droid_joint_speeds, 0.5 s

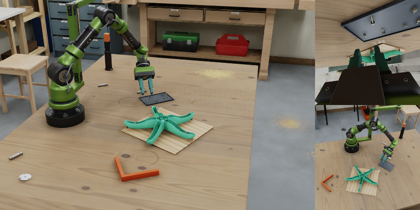R joints -52 43 9 95 -71 92 -59, 304 256 55, 32 -63 -71, 89 45 0, 32. Camera 788 -1380 809, -23 87 -44, 97 25 -1

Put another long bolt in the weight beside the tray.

[0.00, 0.08, 0.00, 0.00, 0.00, -0.07, 0.08, 0.89]
